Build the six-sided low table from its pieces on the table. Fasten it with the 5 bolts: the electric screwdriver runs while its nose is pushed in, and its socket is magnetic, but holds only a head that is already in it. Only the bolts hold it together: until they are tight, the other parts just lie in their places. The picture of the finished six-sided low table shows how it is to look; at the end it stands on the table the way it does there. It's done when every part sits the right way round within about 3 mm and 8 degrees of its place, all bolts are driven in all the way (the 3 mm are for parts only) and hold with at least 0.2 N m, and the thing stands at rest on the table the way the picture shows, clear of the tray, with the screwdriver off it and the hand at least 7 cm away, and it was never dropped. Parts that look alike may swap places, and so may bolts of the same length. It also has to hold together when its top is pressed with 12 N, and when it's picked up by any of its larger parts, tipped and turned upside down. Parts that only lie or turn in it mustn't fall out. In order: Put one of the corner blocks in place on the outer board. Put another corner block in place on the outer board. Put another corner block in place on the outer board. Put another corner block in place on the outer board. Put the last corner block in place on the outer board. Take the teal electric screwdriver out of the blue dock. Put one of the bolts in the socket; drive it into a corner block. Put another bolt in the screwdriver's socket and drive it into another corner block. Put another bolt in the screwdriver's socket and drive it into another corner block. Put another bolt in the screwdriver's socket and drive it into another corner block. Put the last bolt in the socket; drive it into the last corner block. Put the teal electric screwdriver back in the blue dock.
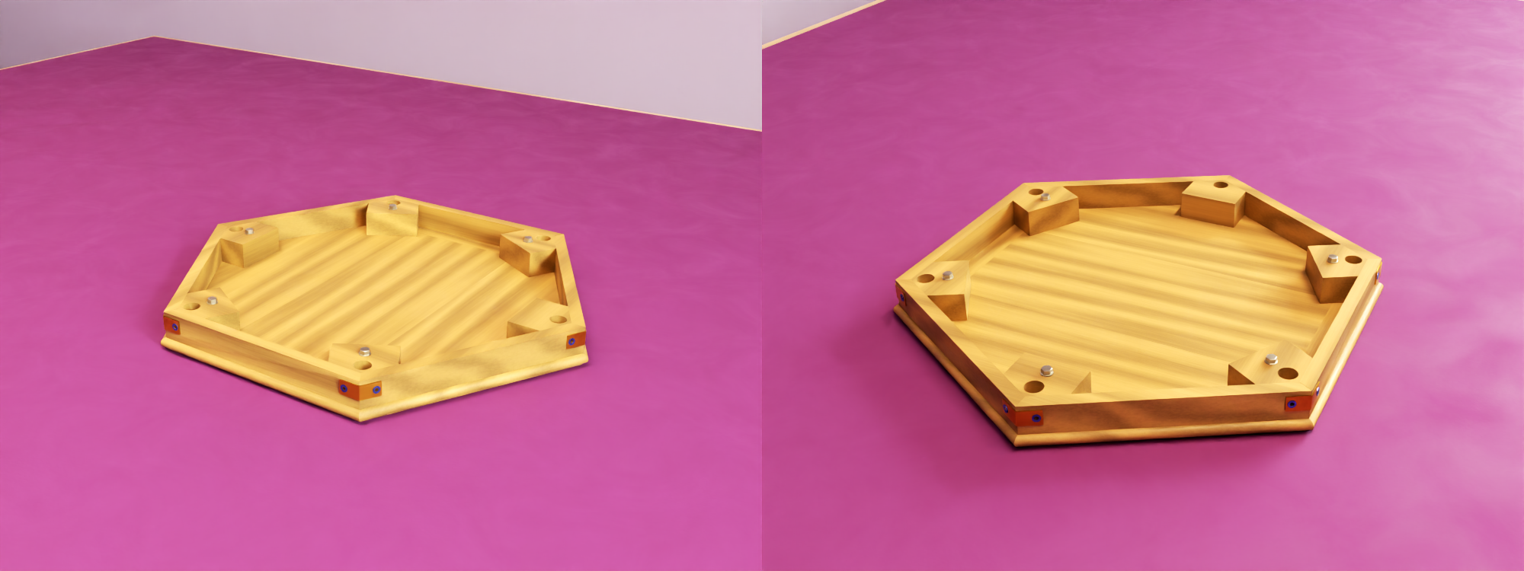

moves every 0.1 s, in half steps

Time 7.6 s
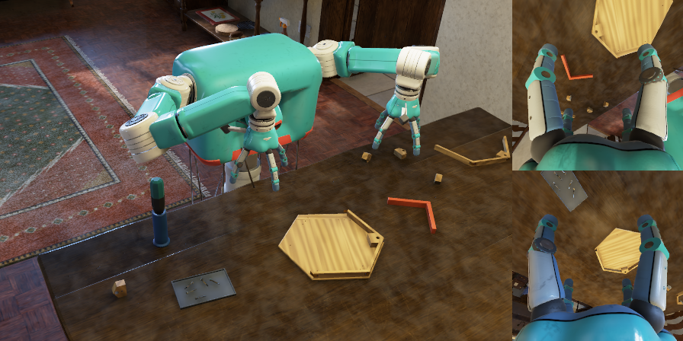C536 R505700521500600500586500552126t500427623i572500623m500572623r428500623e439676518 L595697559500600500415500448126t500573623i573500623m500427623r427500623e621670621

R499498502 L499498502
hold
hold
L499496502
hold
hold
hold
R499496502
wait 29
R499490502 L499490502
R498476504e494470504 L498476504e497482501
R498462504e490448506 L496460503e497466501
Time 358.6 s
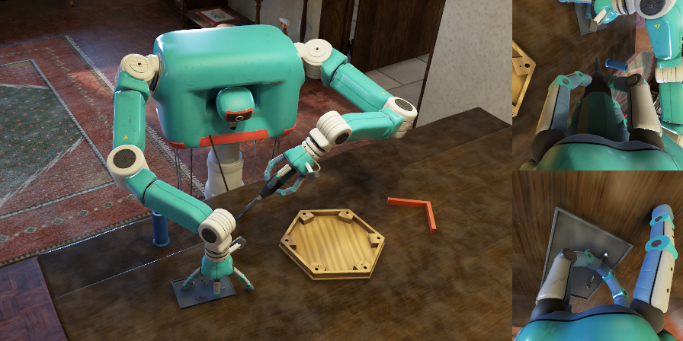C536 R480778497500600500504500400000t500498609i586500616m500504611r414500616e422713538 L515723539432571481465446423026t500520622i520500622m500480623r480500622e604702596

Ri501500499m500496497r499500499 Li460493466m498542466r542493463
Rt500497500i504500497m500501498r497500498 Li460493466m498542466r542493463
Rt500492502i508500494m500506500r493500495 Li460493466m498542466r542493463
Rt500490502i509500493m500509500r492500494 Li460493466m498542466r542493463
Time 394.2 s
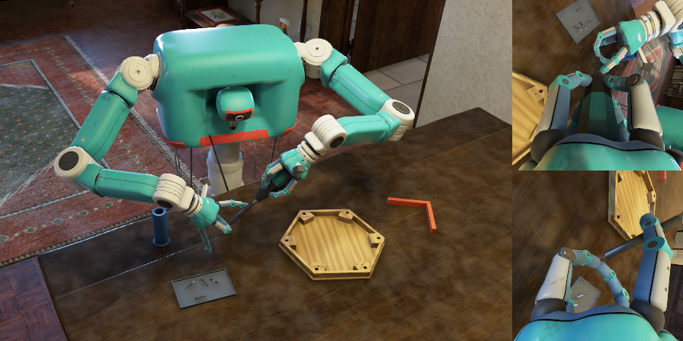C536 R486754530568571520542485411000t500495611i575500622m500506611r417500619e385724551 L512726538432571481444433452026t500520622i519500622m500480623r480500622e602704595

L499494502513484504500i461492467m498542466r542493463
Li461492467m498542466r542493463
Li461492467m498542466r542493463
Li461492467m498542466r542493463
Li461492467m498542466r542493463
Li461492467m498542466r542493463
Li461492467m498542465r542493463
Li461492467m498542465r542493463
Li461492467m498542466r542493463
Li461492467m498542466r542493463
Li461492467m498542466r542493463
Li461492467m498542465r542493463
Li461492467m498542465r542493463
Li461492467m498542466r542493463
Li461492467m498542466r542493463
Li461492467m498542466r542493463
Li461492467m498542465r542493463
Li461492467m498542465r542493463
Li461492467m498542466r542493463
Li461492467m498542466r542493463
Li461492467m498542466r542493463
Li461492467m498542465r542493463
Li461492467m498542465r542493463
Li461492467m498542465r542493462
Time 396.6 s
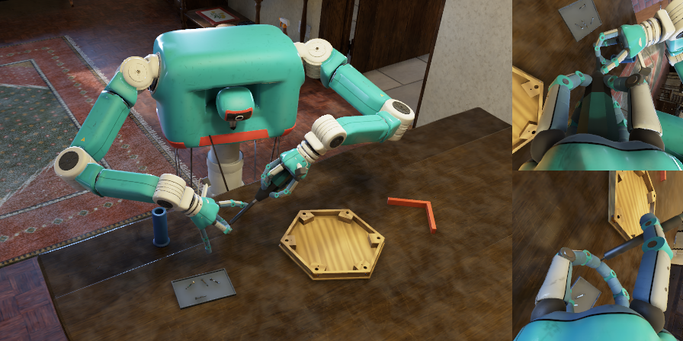C536 R486754530568571520542485411000t500495611i575500622m500506611r417500619e385724551 L512726538432571481446434447026t500520622i519500622m500480623r480500622e602704595

Li461492467m498542466r542493463
Li461492467m498542466r542493463
Li461492467m498542465r542493463
Li461492467m498542465r542493463
Li461492467m498542465r542493462
Li461492467m498542466r542493463
Li461492467m498542466r542493463
Li461492467m498542465r542493463
Li461492467m498542465r542493462
Li461492467m498542465r542493462
Li461492468m498542466r542493463
Li461492468m498542466r542493463
Li461492467m498542465r542493463
Li461492467m498542465r542493462
Li461492467m498542465r542493462
Li461492468m498542466r542493463
Li461492468m498542466r542493463
Li461492468m498542466r542493463
Li461492467m498542465r542493462
Li461492467m498542465r542493462
Li461492468m498542466r542493463
Li461492468m498542466r542493463
Li461492468m498542465r542493463
Li461492467m498542465r542493462
Li461492467m498542465r542493462
Li461492468m498542466r542493463
Li461492468m498542466r542493463
Li461492468m498542465r542493463
Li461492468m498542465r542493463
Li461492467m498542465r542493462
Li461492468m498542466r542493463
Li461492468m498542466r542493463
Li461492468m498542465r542493463
Li461492468m498542465r542493463
Li461492467m498542465r542493462
Li461492468m498542466r542493463
Li461492468m498542466r542493463
Li461492468m498542465r542493463
Li461492468m498542465r542493463
Li461492468m498542465r542493462
Li461492468m498542465r542493462
Li461492468m498542466r542493463
Li461492468m498542465r542493463
Li461492468m498542465r542493463
Li461492468m498542465r542493462
Li461492468m498542465r542493462
Li461492468m498542465r542493463
Li461492468m498542465r542493463
Li461492468m498542465r542493463
Li461492468m498542465r542493462
Li461492468m498542465r542493462
Li461492468m498542465r542493463
Li461492468m498542465r542493463
Li461492468m498542465r542493463
Li461492468m498542465r542493462
Li461492468m498542465r542493462
Li461492468m498542465r542493462
Li461492468m498542465r542493463
Li461492468m498542465r542493463
Li461492468m498542465r542493463
Li461492468m498542465r542493462
Li461492468m498542465r542493462
Li461492468m498542465r542493462
Li461492468m498542465r542493463
Li461492468m498542465r542493463
Li461492468m498542465r542493463
Li461492468m498542465r542493462
Li461492468m498542465r542493462
Li461492468m498542465r542493463
Li461492468m498542465r542493463
Li461492468m498542465r542493463
Li461492468m498542465r542493462
Li461492468m498542465r542493462
Li461492468m498542465r542493462
Li461492468m498542465r542493463
Li461492468m498542465r542493463
Li461492468m498542465r542493462
Li461492468m498542465r542493462
Li461492468m498542465r542493462
Li461492468m498542465r542493463
Li461492468m498542465r542493463
Li461492468m498542465r542493462
Li461492468m498542465r542493462
Li461492468m498542465r542493462
Li461492468m498542465r542493463
Li461492468m498542465r542493463
Li461492468m498542465r542493462
Rt500508494i502500499m500487489r498500498 Li461492468m498542465r542493462
R499496502504504501500t500513488i504500499m500479479r497500498 Li461492468m498542465r542493462
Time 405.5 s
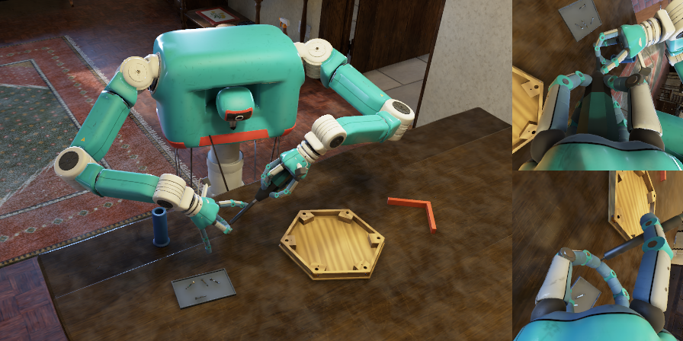C536 R486754530568571520542485410000t500495611i576500621m500506611r417500619e385724551 L512726538432571481446434447026t500520622i519500622m500480623r480500622e602704595

R499496502508510502500t500517482i503500499m500474470 Li461492469m498542465r542493463
R499498504510512503500t500518482i501500500m500474469r497500498 L499496502i461492469m498542465r542493463
R497498503510510503500i498500501r498500499 Li461492469m498542465r542493462
Li461492469m498542465r542493462
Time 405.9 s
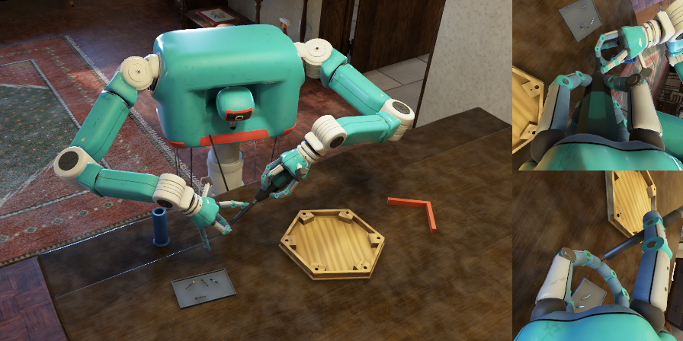C536 R486755531568571520536491407000t500496611i578500621m500507611r416500618e385724551 L512726538432571481447434447026t500520622i520500622m500480622r480500622e602704595

R500498500t500513488m500478479 Li461492468m498542465r542493462
Rt500504497i499500500m500492495r501500500 Li461492468m498542465r542493463
Rt500499500i501500500m500501500 Li461492468m498542465r542493462
Rt500497500i501500500m500502500 Li461492468m498542465r542493462
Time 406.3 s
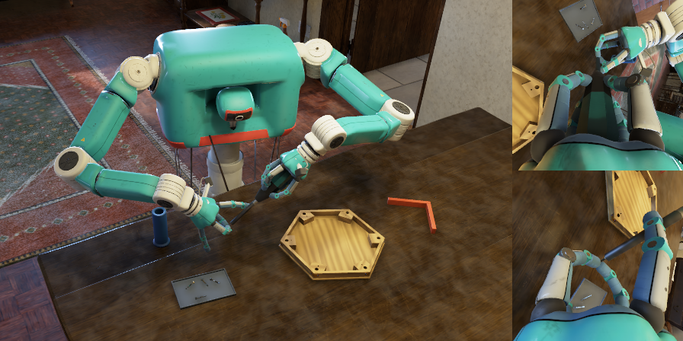C536 R486755531568571520536491407000t500495611i579500621m500507612r417500618e385724551 L512726538432571480446434447026t500520622i520500622m500480622r480500622e602704595

Rt500496499m500504499r499500500 Li461492468m498542465r542493462
R500496500502502501500t500494500i501500499m500505500r498500499 Li461492468m498542465r542493462
Rt500492500i504500498m500509500r493500496 Li461492468m498542465r542493462
Ri512500492m500507500r492500494 Li461492468m498542464r542493462
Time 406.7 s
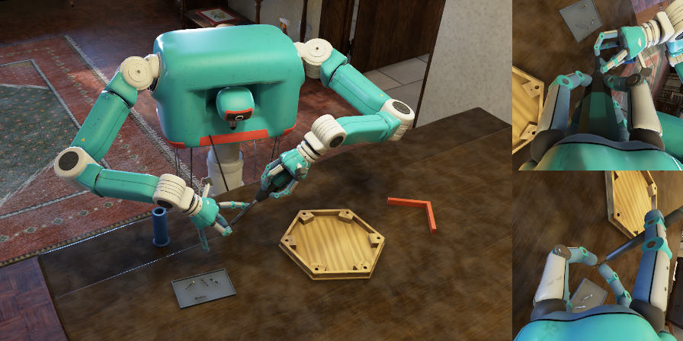C536 R486755531568571520535492407012t500488611i581500620m500513611r413500616e385724551 L512726538432571480447434447026t500520622i520500622m500480623r480500622e602704595

Ri512500492m500503500r492500494 Li461492468m498542464r542493462
Ri512500491r493500494 Li461492468m498542464r542493462
R499496502500500500500i514500488 L499494502i461492468m498542465r542493462
R498496499496498499500i513500488r497500497 L503490503i461492468m498542465r542493462
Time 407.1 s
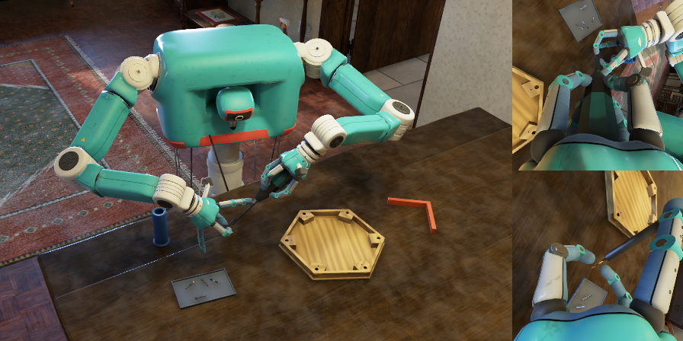C536 R486755531568571520536492407016t500486611i594500610m500515611r406500610e385724551 L512726538432571480447434447026t500520622i520500622m500480622r480500622e602704595

R498496499492494498500i509500490 L507486504i461492468m498542465r542493463
R499496502490490497500i499500500 L515478504i461492468m498542465r542493463
R501496502490488497500i496500504 L526470505i461492468m498542465r542493463
R501496502494492498500i497500503 L535460510i461492468m498542465r542493463
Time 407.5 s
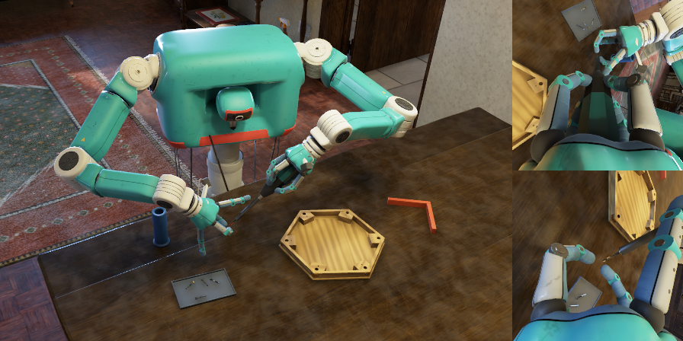C536 R486755530568571520542485411016t500486611i597500608m500515611r404500609e385724551 L517722539432571480447434447026t500520622i520500622m500480623r480500622e604702597

R494496500i499500501 L540452514i461492468m498542465r542493463
R469494493t500503499i499500500m500496498r501500501 L540448514501504498500i461492468m498542465r542493463
R444496479496498505500t500506497i498500502m500491495r503500503 L538452513499510489500i461492468m498542465r542493463
R435506458490494520500t500508495i495500504m500488492r505500504 L531472507497530468500i461492468m498542465r542493463
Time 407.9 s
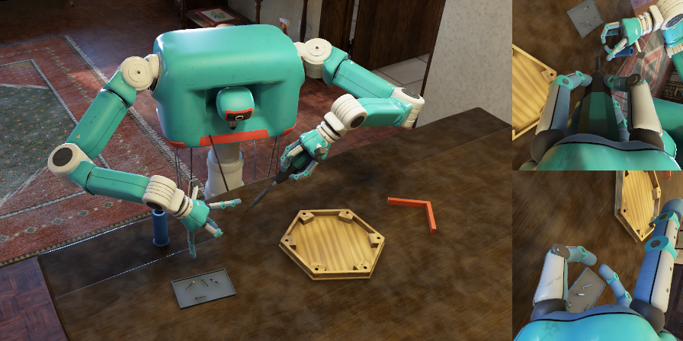C536 R478755527565573519544484412007t500489609i593500611m500510608r405500610e381722552 L526713542436575484439438451026t500520622i520500622m500480623r480500622e609696600

R439514438485490537500i494500504m500490494r505500504 L523494500494548448500i461492468m498542465r542493463
R449522425478486552500t500496503i504500497m500505504r498500498 L514510494493558440500i461492468m498542465r542493463
R460526422474484559500r495500496 L508516494493558438500i461492468m498542465r542493463
R469524428474484559500 L506516495493556438500i461492468m498542465r542493463
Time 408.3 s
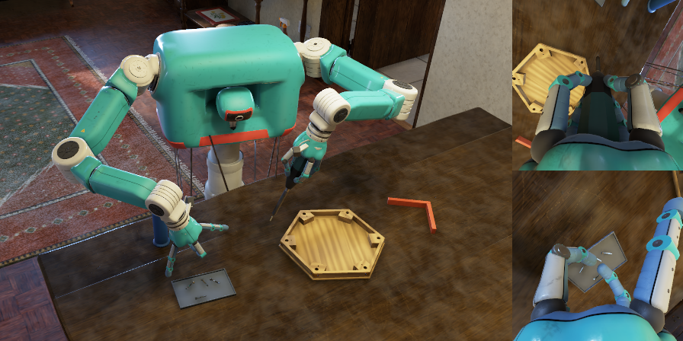C536 R467761510530595511558491419009t500488611i595500610m500510610r405500609e387712544 L529717541472596500405473488026t500520622i520500622m500480623r480500622e599684588

R472522438478486554500t500498501 L503520497492552443500i461492468m498542465r542493463
R477520450481488542500i502500498 L502530501493538458500i461492469m498542465r542493463
R483514464487492532500 L501538502497522476500i461492468m498542464r542493463
R493506481493496517500 L501538502499510489500i461492468m498542464r542493463
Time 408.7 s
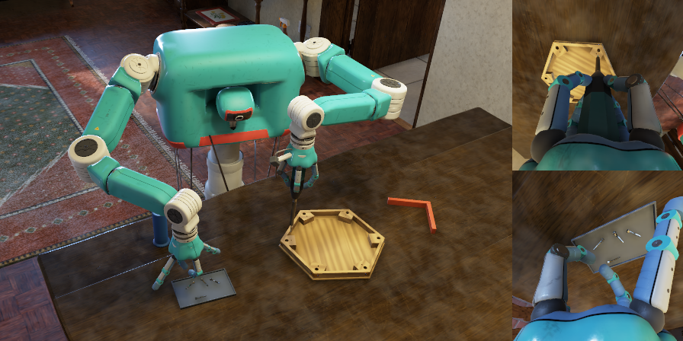C536 R462766499501600500566500425012t500487611i595500610m500513611r403500608e399706538 L531725540499600500401499514026t500520622i520500622m500480622r480500622e590680582

L501530502i461492468m498542464r542493463
L499512502i461492469m498542465r542493463
Li461492469m498542465r542493463
Li461492468m498542464r542493463
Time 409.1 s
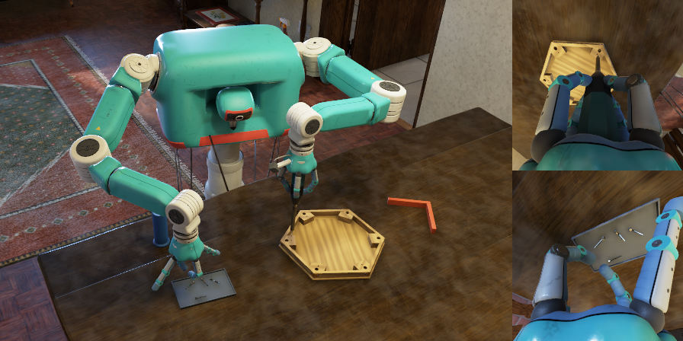C536 R462766499500600500566500425012t500487611i595500610m500513611r403500608e400706537 L531728540500600500401500514026t500520622i520500622m500480622r480500622e590682582

Li461492468m498542464r542493463
L499496502i461492468m498542464r542493463
Li461492468m498542464r542493463
Li461492469m498542465r542493463
Li461492469m498542465r542493463
Li461492468m498542464r542493463
Li461492468m498542464r542493463
Li461492468m498542464r542493463
Li461492469m498542465r542493463
Li461492469m498542465r542493463
Li461492468m498542464r542493463
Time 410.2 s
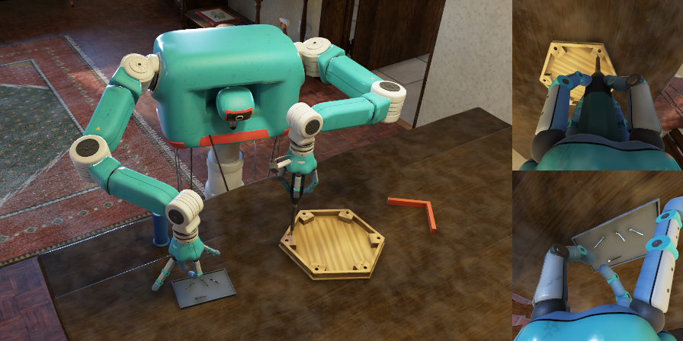C536 R462766499500600500566500425012t500487611i595500610m500513611r403500608e400706537 L531728540500600500401500513026t500520622i520500622m500480622r480500622e590682582

Li461492468m498542464r542493463
Li461492468m498542464r542493463
Li461492469m498542465r542493463
Li461492469m498542465r542493463
Li461492468m498542464r542493463
Li461492468m498542464r542493463
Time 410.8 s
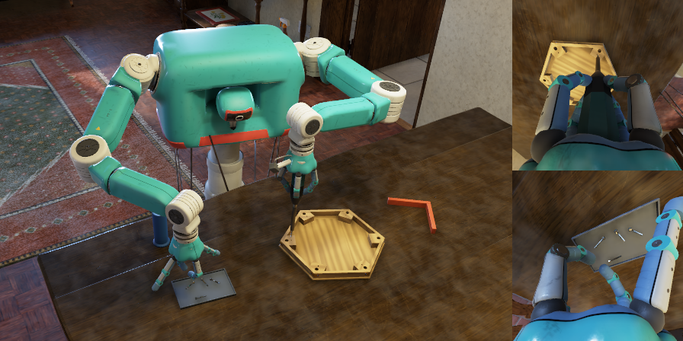C536 R462766499500600500566500425012t500487611i595500610m500513611r403500608e400706537 L531728540500600500401500513026t500520622i520500622m500480622r480500622e590682582

Li461492468m498542464r542493463
Li461492468m498542464r542493463
Li461492469m498542465r542493463
Li461492469m498542465r542493463
Li461492468m498542464r542493463
Li461492468m498542464r542493463
Li461492468m498542464r542493463
Li461492469m498542465r542493464
Li461492469m498542465r542493464
Li461492468m498542464r542493463
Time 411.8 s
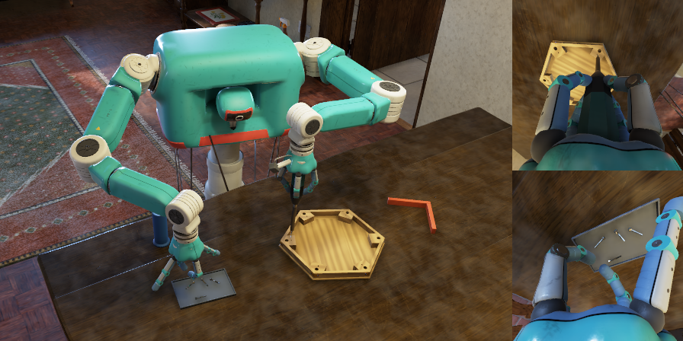C536 R462766499500600500566500425012t500487611i595500610m500513611r403500608e400706537 L531728540500600500401500513026t500520622i520500622m500480622r480500622e590682582

Li461492468m498542464r542493463
Li461492468m498542464r542493463
Li461492469m498542465r542493464
Li461492469m498542465r542493464
Li461492468m498542464r542493463
Li461492468m498542464r542493463
Li461492468m498542464r542493463
Li461492469m498542465r542493464
Li461492469m498542465r542493464
Li461492468m498542464r542493463
Li461492468m498542464r542493463
Li461492468m498542464r542493463
Li461492469m498542465r542493464
Li461492469m498542465r542493464
Li461492468m498542464r542493463
Li461492468m498542464r542493463
Li461492468m498542464r542493463
Li461492469m498542465r542493464
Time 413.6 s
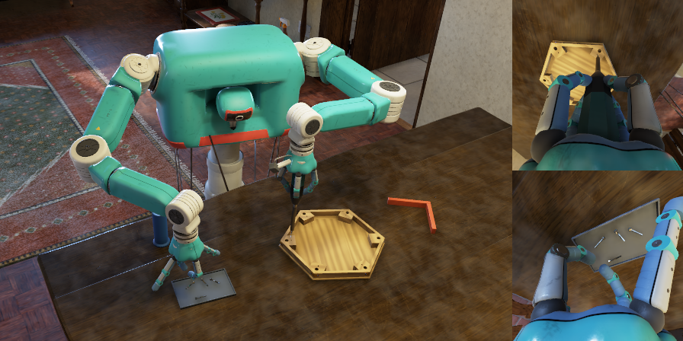C536 R462766499500600500566500425012t500487611i595500610m500513611r403500608e400706537 L531728540500600500401500513026t500520622i520500622m500480622r480500622e590682582

Li461492469m498542465r542493464
Li461492468m498542464r542493463
Li461492469m498542464r542493463
Li461492468m498542464r542493463
Li461492469m498542465r542493464
Li461492469m498542465r542493464
Li461492468m498542464r542493463
Li461492469m498542464r542493463
Li461492468m498542464r542493463
Li461492469m498542465r542493464
Li461492469m498542465r542493464
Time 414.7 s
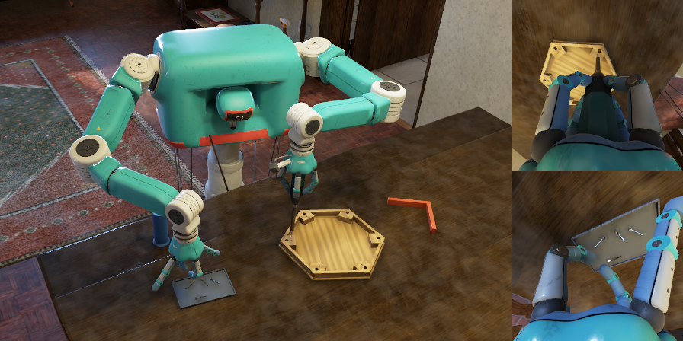C536 R462766499500600500566500425012t500487611i595500610m500513611r403500608e400706537 L531728540500600500401500513026t500520622i520500622m500480622r480500622e590682582

Li461492468m498542464r542493463
Li461492469m498542464r542493463
Li461492468m498542464r542493463
Li461492469m498542465r542493464
Li461492469m498542465r542493464
Li461492468m498542464r542493463
Li461492469m498542464r542493463
Li461492468m498542464r542493463
Li461492469m498542465r542493464
Li461492469m498542465r542493464
Li461492468m498542464r542493463
Li461492469m498542464r542493463
Li461492468m498542464r542493463
Li461492469m498542465r542493464
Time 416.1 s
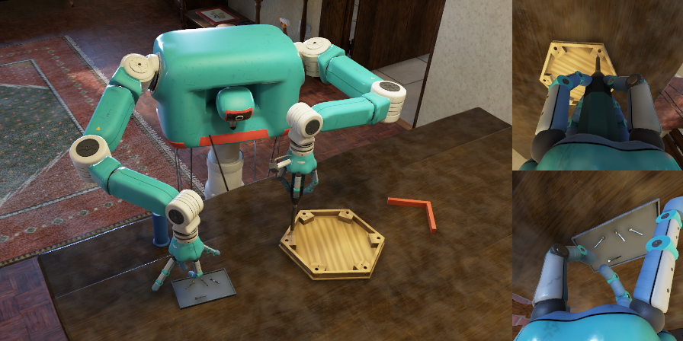C536 R462766499500600500566500425012t500487611i595500610m500513611r403500608e400706537 L531728540500600500401500513026t500520622i520500622m500480622r480500622e590682582

Li461492469m498542465r542493464
Li461492468m498542464r542493463
Li461492469m498542464r542493463
Li461492468m498542464r542493463
Li461492469m498542465r542493464
Li461492469m498542465r542493464
Li461492468m498542464r542493463
Li461492469m498542464r542493463
Li461492468m498542464r542493463
Li461492469m498542465r542493464
Li461492469m498542465r542493464
Li461492468m498542464r542493463
Li461492469m498542464r542493463
Li461492468m498542464r542493463
Li461492469m498542465r542493464
Li461492469m498542465r542493464
Li461492468m498542464r542493463
Li461492469m498542464r542493463
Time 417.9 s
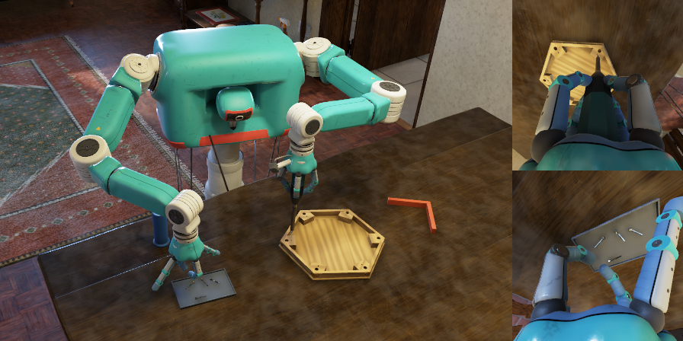C536 R462766499500600500566500425012t500487611i595500610m500513611r403500608e400706537 L531728540500600500401500513026t500520622i520500622m500480622r480500622e590682582

Li461492468m498542464r542493463
Li461492469m498542465r542493464
Li461492469m498542465r542493464
Li461492468m498542464r542493463
Li461492468m498542464r542493463
Li461492468m498542464r542493463
Li461492469m498542465r542493464
Li461492469m498542465r542493464
Li461492468m498542464r542493463
Li461492468m498542464r542493463
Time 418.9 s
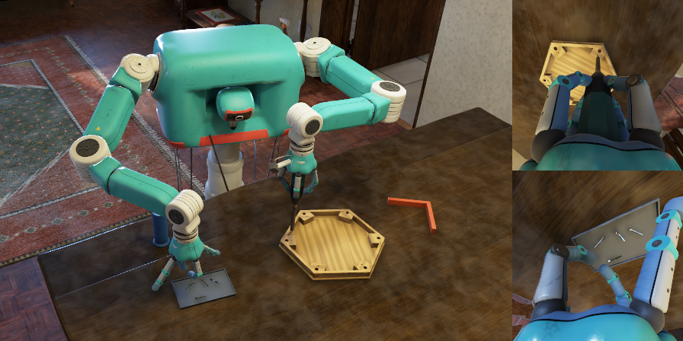C536 R462766499500600500566500425012t500487611i595500610m500513611r403500608e400706537 L531728540500600500401500513026t500520622i520500622m500480622r480500622e590682582

Li461492468m498542464r542493463
Li461492469m498542465r542493464
Li461492469m498542465r542493464
Li461492468m498542464r542493463
Li461492468m498542464r542493463
Li461492468m498542464r542493463
Li461492469m498542465r542493464
Li461492469m498542465r542493464
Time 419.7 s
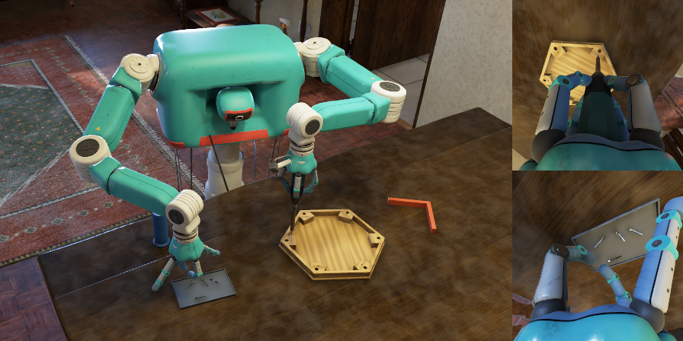C536 R462766499500600500566500425012t500487611i595500610m500513611r403500608e400706537 L531728540500600500401500513026t500520622i520500622m500480622r480500622e590682582

Li461492468m498542464r542493463
Li461492468m498542464r542493463
Li461492468m498542464r542493463
Li461492469m498542465r542493464
Li461492469m498542465r542493464
Li461492468m498542464r542493463
Li461492468m498542464r542493463
Li461492468m498542464r542493463
Li461492469m498542465r542493464
Li461492469m498542465r542493464
Li461492468m498542464r542493463
Li461492468m498542464r542493463
Li461492468m498542464r542493463
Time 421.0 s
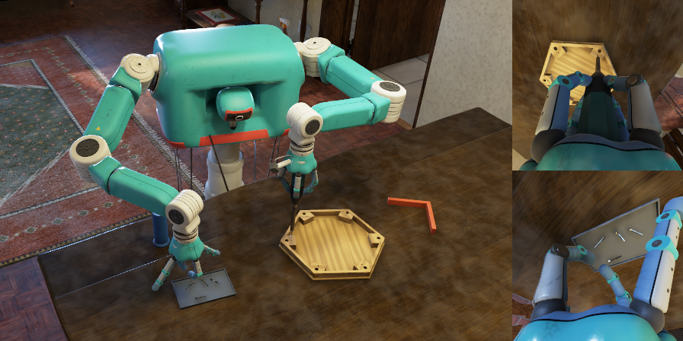C536 R462766499500600500566500425012t500487611i595500610m500513611r403500608e400706537 L531728540500600500401500513026t500520622i520500622m500480622r480500622e590682582

Li461492469m498542465r542493464
Li461492469m498542465r542493464
Li461492468m498542464r542493463
Li461492468m498542464r542493463
Li461492468m498542464r542493463
Li461492469m498542465r542493464
Li461492469m498542465r542493464
Li461492468m498542464r542493463
Li461492468m498542464r542493463
Li461492468m498542464r542493463
Li461492469m498542465r542493464
Li461492469m498542465r542493464
Li461492468m498542464r542493463
Li461492468m498542464r542493463
Li461492468m498542464r542493463
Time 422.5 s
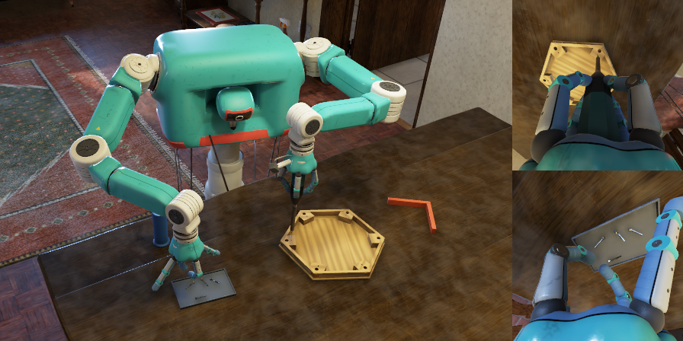C536 R462766499500600500566500425012t500487611i595500610m500513611r403500608e400706537 L531728540500600500401500513026t500520622i520500622m500480622r480500622e590682582

Li461492469m498542465r542493464
Li461492469m498542465r542493464
Li461492468m498542464r542493463
Li461492468m498542464r542493463
Li461492468m498542464r542493463
Li461492469m498542465r542493464
Li461492469m498542464r542493464
Li461492468m498542464r542493463
Li461492468m498542464r542493463
Lt499475483i461492468m498542464r542493463
Li461492469m498542464r542493464
Li461492469m498542464r542493464
Li461492469m498542464r542493464
Li461492469m498542464r542493464
Li461492469m498542464r542493464
Li461492469m498542464r542493464
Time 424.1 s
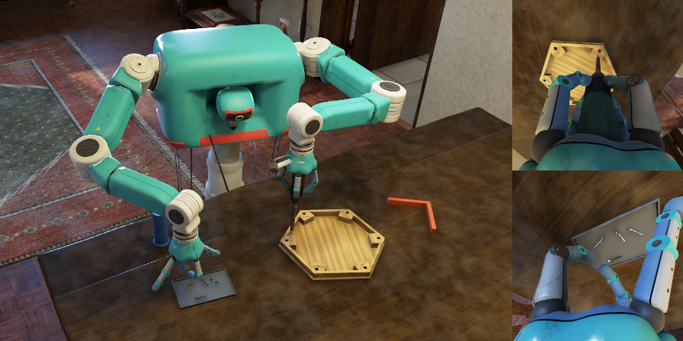C536 R462766499500600500566500425012t500487611i595500610m500513611r403500608e400706537 L531728540500600500401500513026t500520621i520500622m500480622r480500622e590682582

Li461492468m498542464r542493463
L500500500i461492468m498542464r542493463
L499504498i461492469m498542464r542493464
L498502499i461492469m498542464r542493464
Li461492469m498542464r542493464
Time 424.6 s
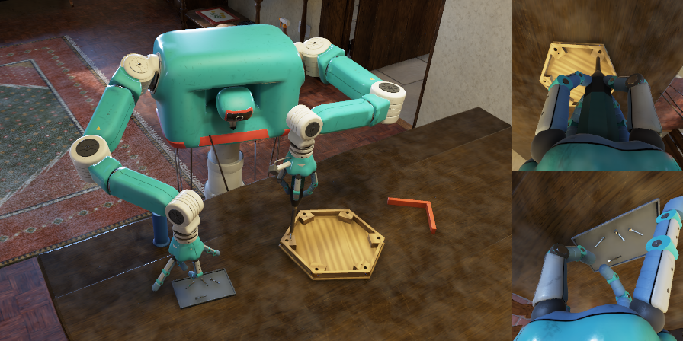C536 R462766499500600500566500425012t500487611i595500610m500513611r403500608e400706537 L531730540500600500401499513026t500520621i520500622m500480622r480500622e589683582

L499496502i461492468m498542464r542493463
Li461492469m498542464r542493464
Li461492469m498542464r542493464
Li461492469m498542464r542493464
Li461492469m498542464r542493464
Li461492469m498542464r542493464
Li461492469m498542464r542493464
Li461492469m498542464r542493464
Li461492469m498542464r542493464
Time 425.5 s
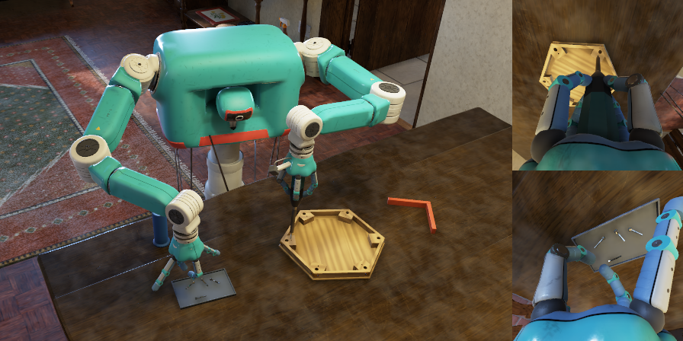C536 R462766499500600500566500425012t500487611i595500610m500513611r403500608e400706537 L531730540500600500401500513026t500520621i520500622m500480622r480500622e589683582

Li461492469m498542464r542493464
Li461492469m498542464r542493464
Li461492469m498542464r542493464
Li461492469m498542464r542493464
Li461492469m498542464r542493464
Li461492469m498542464r542493464
Li461492469m498542464r542493464
Li461492469m498542464r542493464
Li461492469m498542464r542493464
Li461492469m498542464r542493464
Li461492469m498542464r542493464
Li461492469m498542464r542493464
Li461492469m498542464r542493464
Li461492469m498542464r542493464
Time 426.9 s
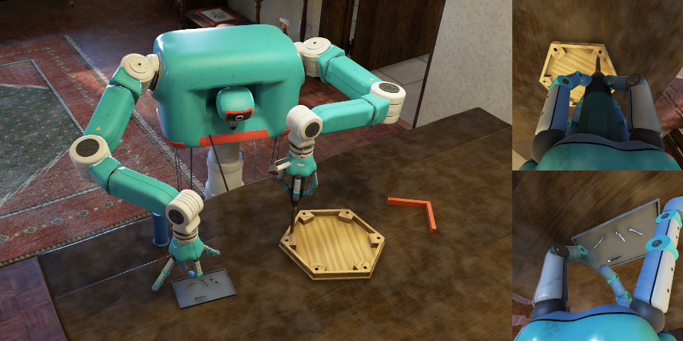C536 R462766499500600500566500425012t500487611i595500610m500513611r403500608e400706537 L531730540500600500401500513026t500520621i520500622m500480622r480500622e589683582

Li461492469m498542464r542493464
Li461492469m498542464r542493464
Li461492469m498542464r542493464
Li461492469m498542464r542493464
Li461492469m498542464r542493464
Li461492469m498542464r542493464
Li461492469m498542464r542493464
Li461492469m498542464r542493464
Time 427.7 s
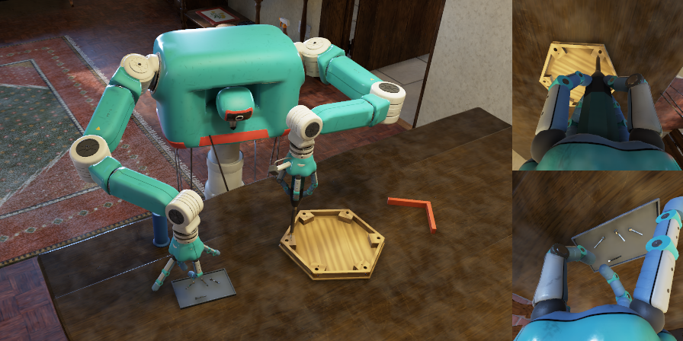C536 R462766499500600500566500425012t500487611i595500610m500513611r403500608e400706537 L531730540500600500401500513026t500520621i520500622m500480622r480500622e589683582

Li461492469m498542464r542493464
Li461492469m498542464r542493464
Li461492469m498542464r542493464
Li461492469m498542464r542493464
Li461493469m498542464r542493464
Li461493469m498542464r542493464
Li461493469m498542464r542493464
Li461493469m498542464r542493464
Li461493469m498542464r542493464
Li461493469m498542464r542493464
Li461493469m498542464r542493464
Li461493469m498542464r542493464
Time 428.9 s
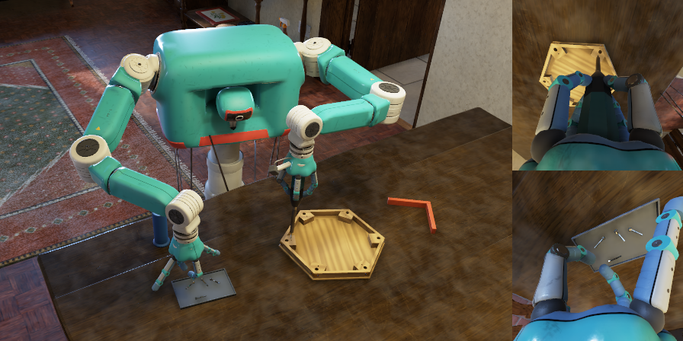C536 R462766499500600500566500425012t500487611i595500610m500513611r403500608e400706537 L531730540500600500401500513026t500520621i520500622m500480622r480500622e589683582

Li461493469m498542464r542493464
Li461493469m498542464r542493464
Li461493469m498542464r542493464
Li461493469m498542464r542493464
Li461493469m498542464r542493464
Li461493469m498542464r542493464
Li461493469m498542464r542493464
Li461493469m498542464r542493464
Li461493469m498542464r542493464
Li461493469m498542464r542493464
Li461493469m498542464r542493464
Li461493469m498542464r542493464
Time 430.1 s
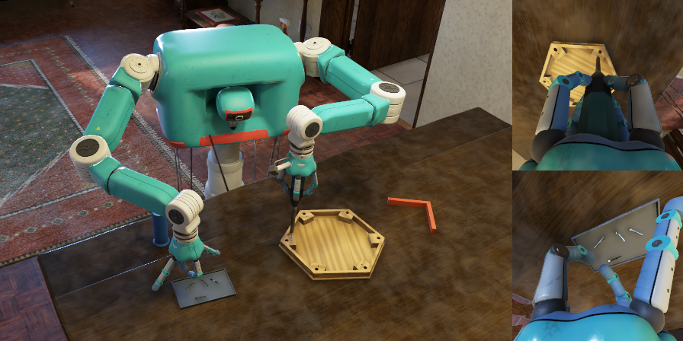C536 R462766499500600500566500425012t500487611i595500610m500513611r403500608e400706537 L531730540500600500401500513026t500520621i520500622m500480622r480500622e589683582

Li461493469m498542464r542493464
Li461493469m498542464r542493464
Li461493469m498542464r542493464
Li461493469m498542464r542493464
Li461493469m498542464r542493464
Li461493469m498542464r542493464
Li461493469m498542464r542493464
Li461493469m498542464r542493464
Li461493469m498542464r542493464
Li461493469m498542464r542493464
Li461493469m498542464r542493464
Li461493469m498542464r542493464
Li461493469m498542464r542493464
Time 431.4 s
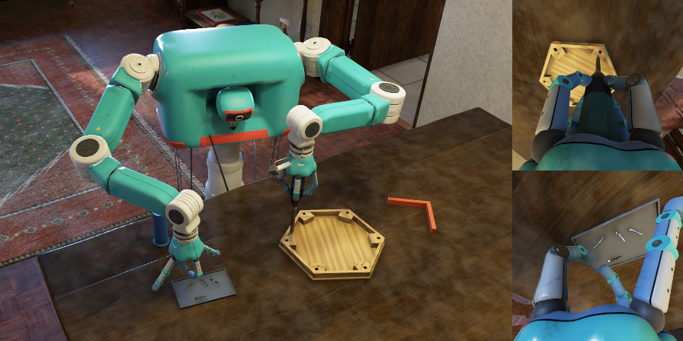C536 R462766499500600500566500425012t500487611i595500610m500513611r403500608e400706537 L531730540500600500401500513026t500520621i520500622m500480622r480500622e589683582

Li461493469m498542464r542493464
Li461493469m498542464r542493464
Li461493469m498542464r542493464
Li461493469m498542464r542493464
Li461493469m498542464r542493464
Li461493469m498542464r542493464
Li461493469m498542464r542493464
Li461493469m498542464r542493464
Li461493469m498542464r542493464
Li461493469m498542464r542493464
Li461493469m498542464r542493464
Li461493469m498542464r542493464
Li461493469m498542464r542493464
L501496502i461493469m498542464r542493464
L503498503i461493469m498542464r542493464
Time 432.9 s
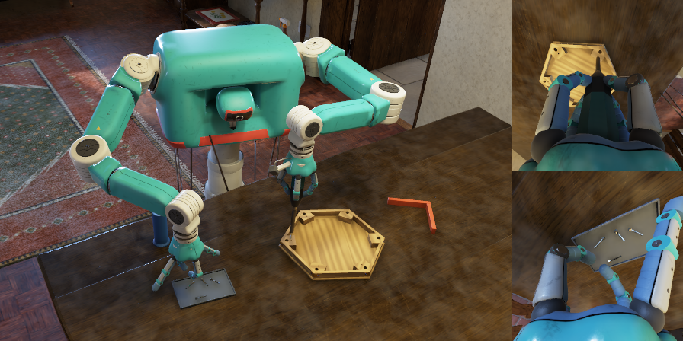C536 R462766499500600500566500425012t500487611i595500610m500513611r403500608e400706537 L531730540500600500401500513026t500520621i520500622m500480622r480500622e590683582

Li461493469m498542464r542493464
L501498504i461493469m498542464r542493464
L499498504i461493469m498542464r542493464
L499498502i461493469m498542464r542493464
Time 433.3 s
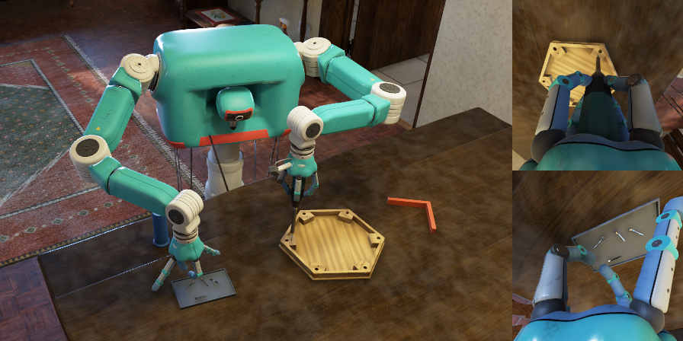C536 R462766499500600500566500425012t500487611i595500610m500513611r403500608e400706537 L531731540500600500401500514026t500520621i520500622m500480622r480500622e590684582

L499498502i461493469m498542464r542493464
L499498502i461493469m498542464r542493464
L499498502i461493469m498542464r542494464
L499500502i461493469m498542464r542494464
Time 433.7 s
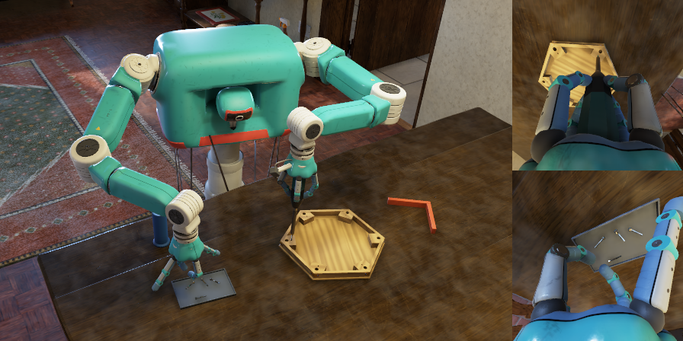C536 R462766499500600500566500425012t500487611i595500610m500513611r403500608e400706537 L531731540500600500401500514026t500520621i520500622m500480622r480500622e590684582

L499504502i461493468m498542463r542494463
L499504502i461493468m498542463r542494463
L499504502i461493469m498542464r542494464
L498506501i461493468m498542464r542493464
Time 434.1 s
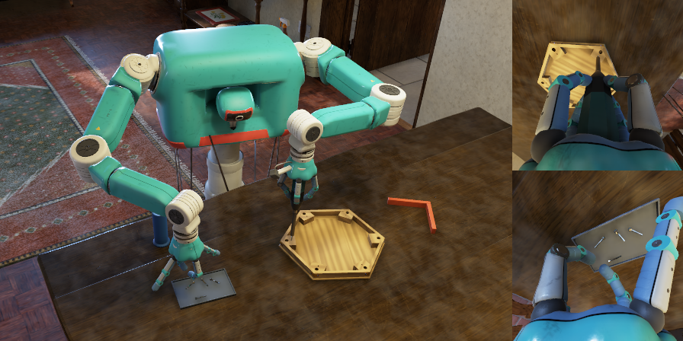C536 R462766499500600500566500425012t500487611i595500610m500513611r403500608e400706537 L531733540500600500401499513026t500520621i520500622m500480622r480500622e590685582

L498506501i461493468m498542464r542494464
L499506502i461493469m498542464r542494464
L499504502i461493469m498542464r542494464
L498500501i461493469m498542464r542494464
